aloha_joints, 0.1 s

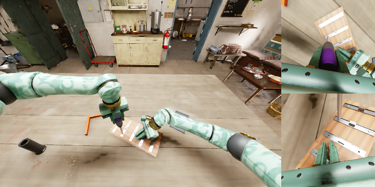R joints 53 27 -75 91 -109 66 -79, 393 23 784, -22 67 -70, 95 32 0, 9. L joints 99 35 -98 118 -123 99 -102, 411 119 933, 0 -1 -100, 43 -90 0, 33. Torso joints 302. Base. Camera 162 2 1343, 73 2 -68, 2 -100 0
[1.734, 0.619, -1.718, 2.053, -2.154, 1.728, -1.789, 0.30, 0.932, 0.463, -1.303, 1.596, -1.907, 1.150, -1.378, 0.08, 0.302, 0.000, 0.000, 0.000]

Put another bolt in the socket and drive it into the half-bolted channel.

[1.725, 0.621, -1.723, 2.047, -2.159, 1.719, -1.791, 0.21, 0.929, 0.457, -1.308, 1.585, -1.914, 1.146, -1.379, 0.09, 0.301, 0.000, 0.000, 0.000]
